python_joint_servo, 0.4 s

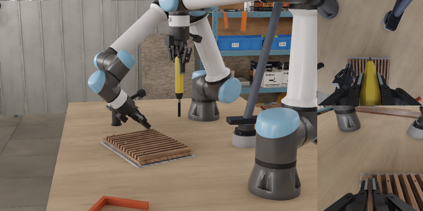R joints 22 26 102 82 90 1, 373 -145 60, -66 -27 -70, -37 93 -1, 6. L joints 51 -1 98 97 89 -107, 253 -40 303, -2 -1 -100, -37 93 0, 29. Camera 569 1569 539, -14 -96 -23, -99 15 0
right.servo_j([0.391, 0.462, 1.777, 1.439, 1.564, 0.016])
right.gripper.move(0.006)
left.servo_j([0.895, -0.023, 1.708, 1.685, 1.558, -1.867])
left.gripper.move(0.029)

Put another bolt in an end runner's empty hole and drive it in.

right.servo_j([0.392, 0.463, 1.780, 1.442, 1.563, 0.017])
right.gripper.move(0.012)
left.servo_j([0.895, -0.023, 1.706, 1.682, 1.558, -1.867])
left.gripper.move(0.019)
